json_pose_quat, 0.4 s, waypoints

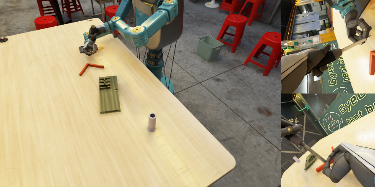R 544 -21 61, -33 92 -19, 94 33 -4, 0, tips 18 38 106, 19 51 108, 6 45 62. L 575 44 209, 79 39 -47, -53 82 -23, 0, tips 67 -96 78, 21 -31 71, 5 -29 60. Base. Camera 839 1181 833, -36 -61 -71, -87 50 1
{"right": {"position": [0.544, -0.021, 0.061], "rotation": [0.527, -0.456, -0.624, -0.354], "gripper": 0.000, "thumb": [0.018, 0.038, 0.106], "index": [0.019, 0.051, 0.108], "middle": [0.006, 0.045, 0.062]}, "left": {"position": [0.575, 0.044, 0.209], "rotation": [0.510, -0.300, 0.805, 0.049], "gripper": 0.000, "thumb": [0.067, -0.096, 0.078], "index": [0.021, -0.031, 0.071], "middle": [0.005, -0.029, 0.060]}, "base": [0.000, 0.000, 0.000]}

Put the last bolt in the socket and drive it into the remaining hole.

{"right": {"position": [0.544, -0.021, 0.062], "gripper": 0.001, "thumb": [0.019, 0.042, 0.104], "index": [0.020, 0.047, 0.105]}, "left": {"position": [0.581, 0.033, 0.212], "rotation": [0.543, -0.190, 0.817, -0.021], "thumb": [0.065, -0.096, 0.080], "index": [0.021, -0.031, 0.065], "middle": [0.005, -0.035, 0.057]}}
